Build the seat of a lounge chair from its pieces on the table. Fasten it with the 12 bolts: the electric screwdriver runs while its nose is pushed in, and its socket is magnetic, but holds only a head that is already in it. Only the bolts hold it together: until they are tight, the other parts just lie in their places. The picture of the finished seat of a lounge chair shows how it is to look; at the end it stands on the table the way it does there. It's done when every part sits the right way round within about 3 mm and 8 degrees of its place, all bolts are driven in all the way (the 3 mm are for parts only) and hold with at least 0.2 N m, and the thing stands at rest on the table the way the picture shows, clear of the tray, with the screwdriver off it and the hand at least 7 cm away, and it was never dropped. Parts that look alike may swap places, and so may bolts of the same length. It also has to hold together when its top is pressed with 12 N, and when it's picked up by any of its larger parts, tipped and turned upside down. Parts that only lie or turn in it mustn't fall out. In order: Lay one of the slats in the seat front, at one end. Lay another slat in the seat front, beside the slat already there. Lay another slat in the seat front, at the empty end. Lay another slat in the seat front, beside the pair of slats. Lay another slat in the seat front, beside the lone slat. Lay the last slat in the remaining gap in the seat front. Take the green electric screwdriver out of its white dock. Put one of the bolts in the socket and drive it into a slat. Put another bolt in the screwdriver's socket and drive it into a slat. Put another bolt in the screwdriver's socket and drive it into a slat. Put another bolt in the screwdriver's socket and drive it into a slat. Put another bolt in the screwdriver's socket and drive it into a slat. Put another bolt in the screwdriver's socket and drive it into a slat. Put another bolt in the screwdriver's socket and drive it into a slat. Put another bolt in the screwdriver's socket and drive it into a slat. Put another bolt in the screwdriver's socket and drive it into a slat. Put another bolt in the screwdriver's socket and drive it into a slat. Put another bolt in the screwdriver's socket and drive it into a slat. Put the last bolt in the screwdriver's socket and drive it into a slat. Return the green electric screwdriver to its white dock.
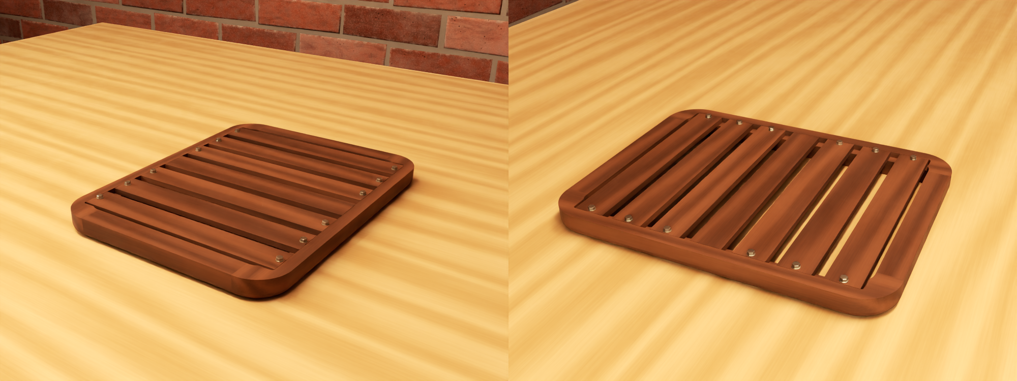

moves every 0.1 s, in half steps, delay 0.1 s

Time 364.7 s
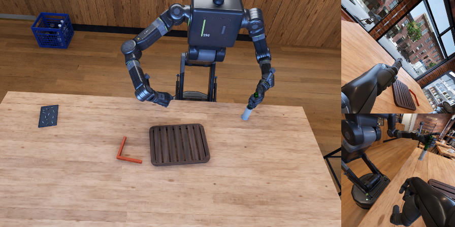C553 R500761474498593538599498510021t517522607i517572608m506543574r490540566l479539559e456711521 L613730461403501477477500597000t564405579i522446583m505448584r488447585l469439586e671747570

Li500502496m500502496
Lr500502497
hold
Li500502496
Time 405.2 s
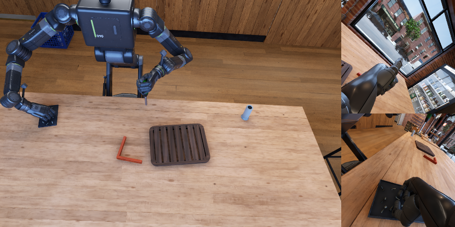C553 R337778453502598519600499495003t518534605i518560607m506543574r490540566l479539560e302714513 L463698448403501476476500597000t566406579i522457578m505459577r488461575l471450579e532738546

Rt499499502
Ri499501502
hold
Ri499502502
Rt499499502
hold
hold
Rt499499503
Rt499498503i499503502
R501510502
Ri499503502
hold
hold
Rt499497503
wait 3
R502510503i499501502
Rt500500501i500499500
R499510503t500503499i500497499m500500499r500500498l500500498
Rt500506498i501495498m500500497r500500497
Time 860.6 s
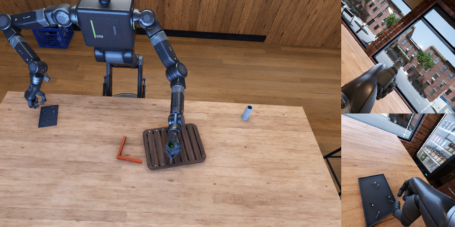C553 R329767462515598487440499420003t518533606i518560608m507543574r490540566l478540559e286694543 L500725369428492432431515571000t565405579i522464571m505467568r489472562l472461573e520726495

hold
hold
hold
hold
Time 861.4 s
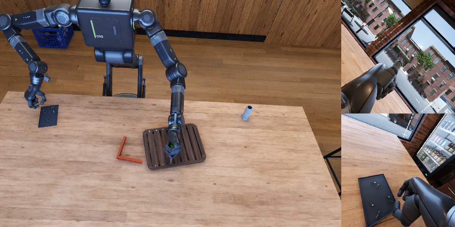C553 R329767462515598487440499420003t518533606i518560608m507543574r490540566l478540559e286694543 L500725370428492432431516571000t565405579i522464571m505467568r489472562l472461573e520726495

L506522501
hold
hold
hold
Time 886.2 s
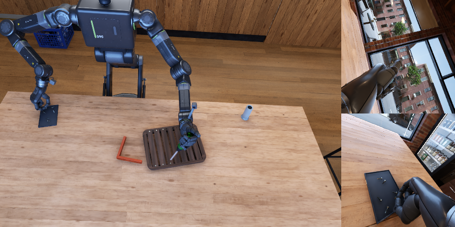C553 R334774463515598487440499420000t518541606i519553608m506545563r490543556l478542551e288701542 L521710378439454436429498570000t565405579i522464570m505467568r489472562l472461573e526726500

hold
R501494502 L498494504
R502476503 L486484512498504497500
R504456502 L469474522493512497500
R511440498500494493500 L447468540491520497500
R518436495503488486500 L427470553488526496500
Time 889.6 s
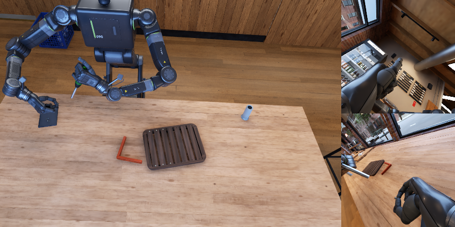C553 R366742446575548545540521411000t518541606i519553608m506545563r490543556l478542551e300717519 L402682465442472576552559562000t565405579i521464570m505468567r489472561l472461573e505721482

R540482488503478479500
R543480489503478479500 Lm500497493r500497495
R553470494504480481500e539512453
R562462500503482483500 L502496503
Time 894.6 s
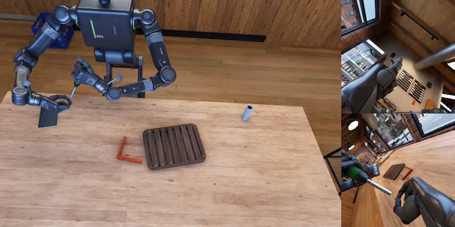C553 R384730445575533557557511419000t518541606i519553608m506545563r490543556l478542551e309722509 L401682465441472575551559563000t565405579i521464570m505468567r489472561l472461573e505722482

R505490504487524494500 L498494501504490502500
R503492505487524494500 L499496498506490501500
R503490505488522496500 L499496498504490502500
R502492503492514498500
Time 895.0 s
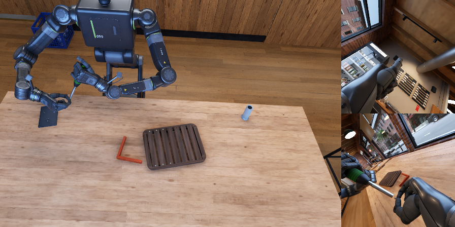C553 R385729444584534542544502410000t518541606i519553608m506545563r490543556l478542551e306723517 L400681464436468570546557568000t565405579i521464570m505468567r489472561l472461573e505724484

hold
L502496503500500500500
hold
hold
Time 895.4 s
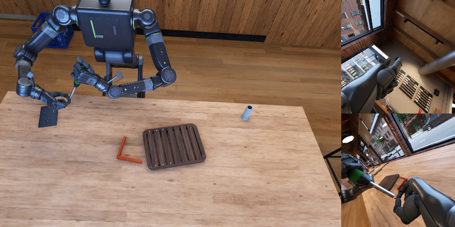C553 R385729444586535537540499408000t518541606i519553608m506545563r490543556l478542551e305723519 L400681464435467568544557569000t565405579i521464570m505468567r489472561l472461573e505725485

hold
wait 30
R503496501499500498500
R504494502
R505494504
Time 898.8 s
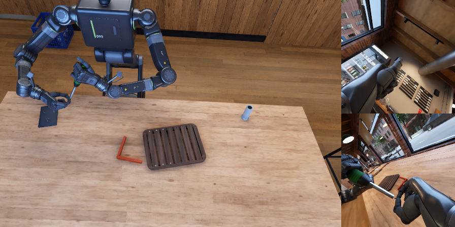C553 R385728444586534537540499408000t518541606i519553608m506545563r490543556l478542551e305724519 L400681464435467568544556570000t565405579i521464570m505468567r489472561l472461573e505725485

R505494504500498500500
R505494504501496502500
R505494504504492502500
R504494502507488503500
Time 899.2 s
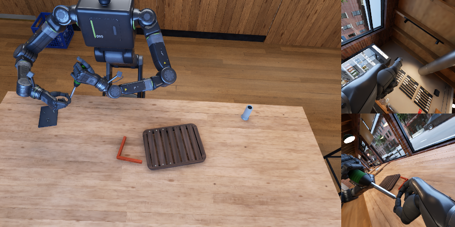C553 R386728445585535539541500409000t518541606i519553608m506545563r490543556l478542551e306723518 L400681464435467568544556570000t565405579i521464570m505468567r489472561l472461573e505725485

R503494501509484503500
R504492499509484503500
R506492498509482503500
R507494500510482505500
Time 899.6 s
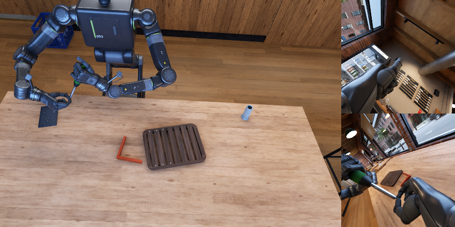C553 R386727445580533551552507415000t517540606i519553608m506545563r490543556l478542551e308722511 L400681464435467568544557569000t565405579i521464570m505468567r489472561l472461573e505725485

R508496502508484504500t501505498
R505496504501496502500
R503496505494506499500
R502494506491514497500e480500525
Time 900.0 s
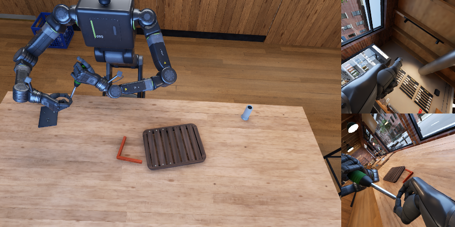C553 R386727445577533555555510417000t517541606i519553608m506545563r490543556l478542551e310722509 L400681464434468568544557570000t565405579i521464570m505468567r489472561l472461573e505725485

R502494506491516497500
R501498502
R500502500t501505497
R496510498501496502500
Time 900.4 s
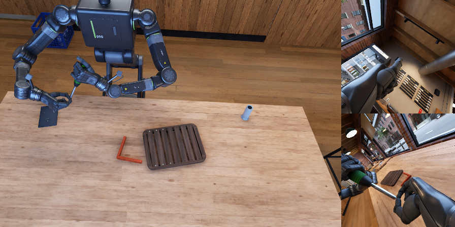C553 R386727445581534548550505413000t517541606i519553608m506545563r490543556l478542551e307722512 L400681464434468568544556570000t565405579i521464570m505468567r489472561l472461573e505725485

R492514498504494502500
R489518498
R492516498
R496510501 L502496503
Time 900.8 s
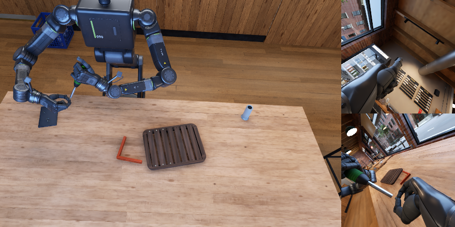C553 R384731444579533551552507415000t517541606i519553608m506545563r490543556l478542551e308723511 L400681464435467568544556570000t565405579i521464570m505468567r489472561l472461573e505725485

hold
R501500502
hold
hold
hold
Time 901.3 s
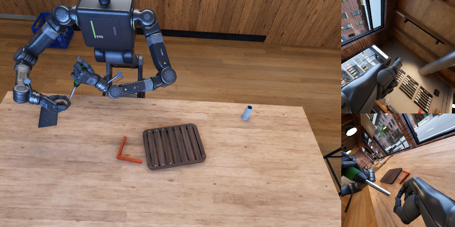C553 R383731444579533551552507415000t517541606i519553608m506545563r490543556l478542551e308723512 L400681464435467568544556570000t565405579i521464570m505468567r489472561l472461573e505725485

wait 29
R504494502
R508490504497502499500
R509484506
R509482506497504499500
R509484506
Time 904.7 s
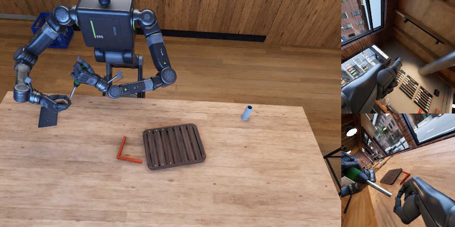C553 R384730444580534550551506414000t517541606i519553608m506545563r490543556l478542551e308722512 L400681464435467568544556570000t565405579i521464570m505468567r489472561l472461573e505725485

R508488504
R505490504
R504492502
R504492502500498500500
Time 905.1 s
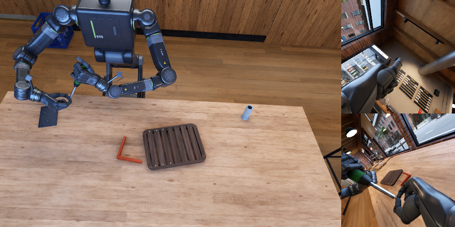C553 R385728445580534549550506414000t517541606i519553608m506545563r490543556l478542551e307722512 L400681464435467568544556570000t565405579i521464570m505468567r489472561l472461573e505725485

R503492505501496502500
R503494505504492502500
R504494502507488503500
R504494499509484503500
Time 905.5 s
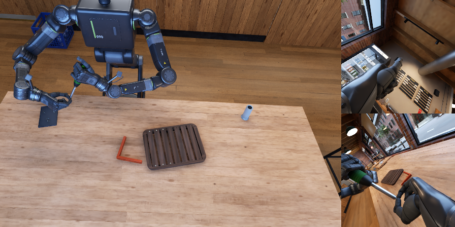C553 R385727445578534552553508416000t517541606i519553608m506545563r490543556l478542551e308721510 L400681464435467568544556570000t565405579i521464570m505468567r489472561l472461573e505725485

R506494498509482503500
R508496497509482503500
R509496499509482503500
R507496503508486504500
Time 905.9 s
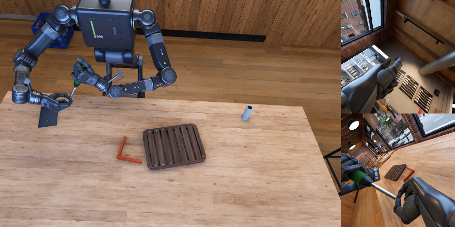C553 R386727445572532562561514422000t517541606i519553608m506545563r490543556l478542551e311721505 L400681464435467568544557570000t565405579i521464570m505468567r489472561l472461573e505725485

R503496505501498502500
R502496506494508499500
R501494504491514497500
R499496503491514497500
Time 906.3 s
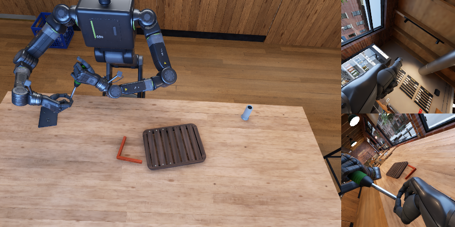C553 R386727445570531564563515423000t517541606i519553608m506545563r490543556l478542551e312721505 L400681464434468568544556570000t565405579i521464570m505468567r489472561l472461573e506725485

R499498503494510499500
R498504501498502501500
R494510499503496501500
R492516498503494501500
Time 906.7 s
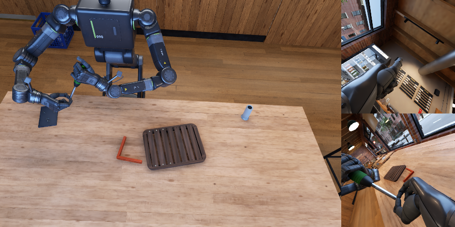C553 R386727445574533559559512420000t518540606i519553608m506545563r490543556l478542551e311721506 L400682464435467568544556570000t565405579i521464570m505468567r489472561l472461573e505725485

R489520498t501506497
R490518499501498502500
R496508501t500506497
hold
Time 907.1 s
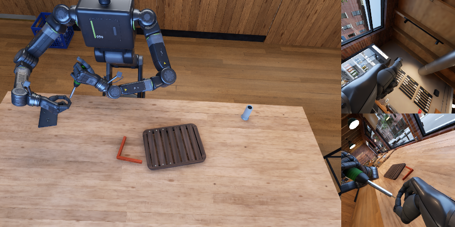C553 R383731444572532562561513422000t518541606i519551607m506545563r490543556l478542551e312722506 L400681464435467568544557570000t565405579i521464570m505468567r489472561l472461573e505725485

Ri501495498
hold
hold
Rt501506496i501495497
hold
hold
Rt500507496
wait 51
R501498502
R494502499
R483506497
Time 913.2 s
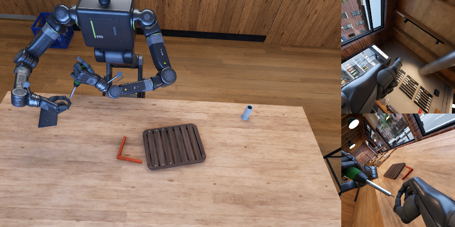C553 R383731444572532562561514422000t518542606i520551607m506545563r490543556l478542551e312722506 L400681464435467568544556570000t565405579i521464570m505468567r489472561l472461573e505725485

R466500491 L519502500499498498500
R451492487 L544508495502494496500
R453494490492494503500t500504497i500497498m500500501r500500501l500500501 L570516490504488492500
R465504501482484505500t500499499i500503500m500499505r499500503l501498503 L587522486506484491500
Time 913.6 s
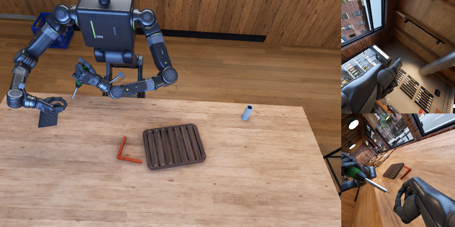C553 R377731442572532562561514422000t518542606i520551607m506545563r490543556l478542551e311721505 L403682464433467567544555571000t565405579i521464570m505468567r489472561l472461573e509725486

R473516513471472507500t500493501i499508501m500499509r500498507l501497505e507486481 L594522484508484490500
R470526517464462507500t500491502i499509501m500499506r500499504l500499504 L598522481508484490500
R467530519459458507500t500493500m500500506r500500502l500500503 L599520480508484490500
R467532519458458509500m500500502r500500502l500500502 L599522480507484488500
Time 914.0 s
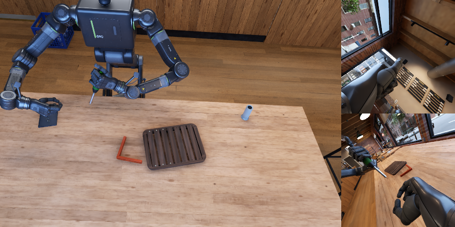C553 R369735444560545566573504431000t518536607i519558608m506543571r490541562l479539556e312718502 L420687459424469557539548578000t565405579i521464570m505468567r489472561l472461573e525722496

R465530520456458510500m500500502 L599522480507484488500
R464532521456458510500m500500501r500500502l500500502 L601520479507484488500
R463532524459458510500r500500502 L598522481508484490500
R461530528459458510500 L596520482508484490500
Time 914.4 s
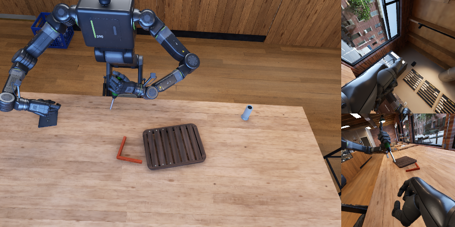C553 R360744448535570562591491459004t518533606i518561608m506543574r490541564l478539558e313717500 L442693454415472545532540586000t565405579i521464570m505468567r489472561l472461573e542714509

R461530528458458509500r500499501l501500501 L596520482508484490500
R463530527458458509500r500499501 L596518485507484488500
R464532529458458509500 L599520483510484489500
R464532529458458509500 L599520480510484489500
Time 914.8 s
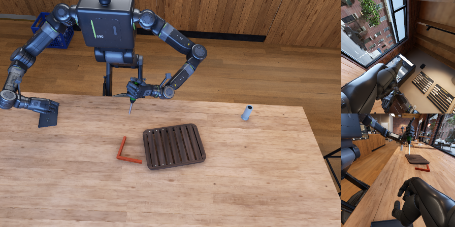C553 R352751452514587547599490490004t518533606i518561608m506543574r490541566l479539560e309716504 L461697449409476533524532591000t565405579i521464570m505468567r489472561l472461573e550706519

R465542527459460510500e471494533 L597522480507484488500
R464554526461460509500 L592524480507484488500
R473556520471470507500 L591522481508484490500
R486546512 L591520481510484489500
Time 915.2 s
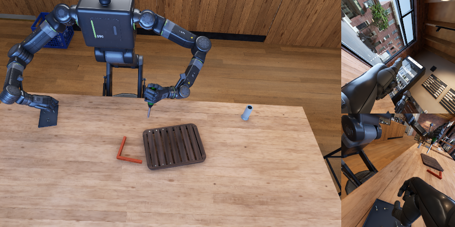C553 R344761456498597523598498519004t518533606i518561608m506543574r490540566l479539560e305716510 L479702444404481521516525596000t565405579i521464570m505468567r489472561l472461573e554699525

R498530504496496501500 L591520481508484487500
R501518502 L592524483508484487500
R501510502 L589532482507486488500
R498506501 L582542482508486490500
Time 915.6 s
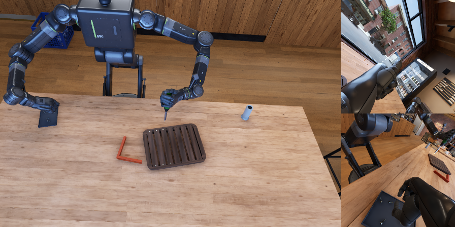C553 R343767457497598519597499523004t518533606i518561608m506543574r490540566l479539560e305717511 L498708440401488509507518598000t565405579i521464570m505468567r489472561l472461573e556695529

R498502501 L555546485504490492500
L526542495
L503528501
L497516502
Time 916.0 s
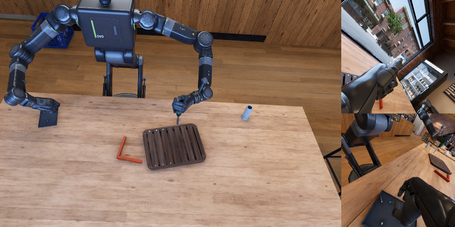C553 R344768457497598519597499522004t518533606i518561608m506543574r490540566l479539560e305717511 L507717437400491503502515599000t565405579i521464570m505468567r489472561l472461573e555698527

L497506499
L497502499
L498500501
hold
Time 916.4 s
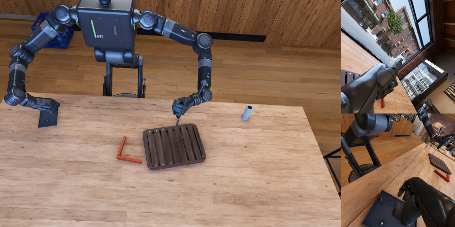C553 R343768457497598519597499522004t518533606i518561608m506543574r490540566l479539560e305717511 L507719437400491503502515599000t565405579i521464570m505468567r489472561l472461573e555699527

hold
L498496501502500499500
hold
hold
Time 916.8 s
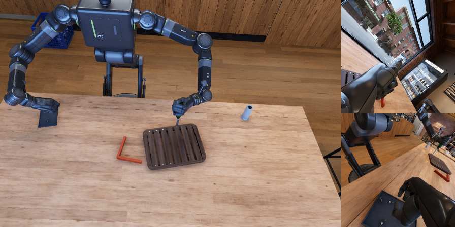C553 R343768457497598519597499522004t518533606i518561608m506543574r490540566l479539560e305717511 L507719437400491503502514599000t565405579i521464570m505468567r489472561l472461573e555699527

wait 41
L497500499
L496504498
L496504498
L497502499
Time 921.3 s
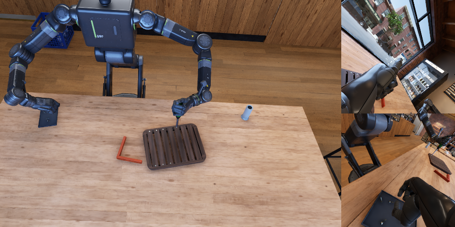C553 R343768457497598519597499522004t518533606i518561608m506543574r490540566l479539560e305717511 L507720436400491503502514599000t565405579i521464570m505468567r489472561l472461573e554700526

L496500501
L497502502
L497502502
L498502501
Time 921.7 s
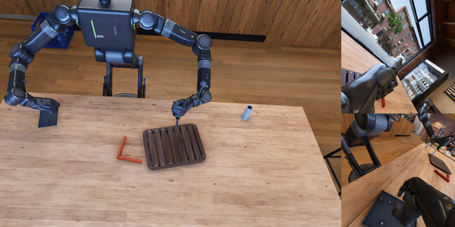C553 R343768457497598519597499522004t518533606i518561608m506543574r490540566l479539560e305717511 L507721436400491503502514599000t565405579i521464570m505468567r489472561l472461573e554700526

hold
hold
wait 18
L501496502
L502494503
